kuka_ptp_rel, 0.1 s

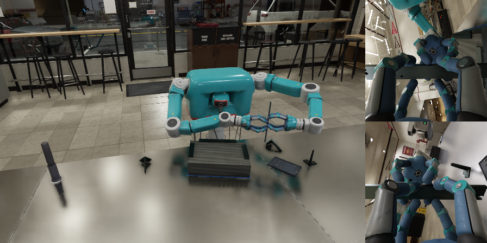R joints 61 25 -61 107 4 -24 -92, 464 138 207, 42 91 0, -46 21 -86, 31, tips 0 -22 121, 24 0 122, 0 22 122, -22 0 122. L joints 78 58 -83 74 6 85 104, 468 157 226, -42 -91 0, -45 21 -87, 47, tips 0 31 123, 30 0 123, 0 -30 123, -29 0 123. Torso joints 342. Base. Camera 1515 -421 793, -89 10 -45, 13 99 -3

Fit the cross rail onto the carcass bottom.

R: GRIP(16.3)
L: PTP_REL {A1 -0.07, A2 -0.17, A3 0.03, A4 -1.60, A5 -0.07, A6 1.44, A7 0.11}
L: GRIP(48.0)
L: SET_thumb({thumb_x 0.0, thumb_y -1.0, thumb_z 0.1})
L: SET_index({index_x -0.9, index_y 0.0, index_z -0.5})
L: SET_middle({middle_x 0.0, middle_y 1.4, middle_z -0.5})
L: SET_ring({ring_x 0.9, ring_y 0.0, ring_z -0.3})
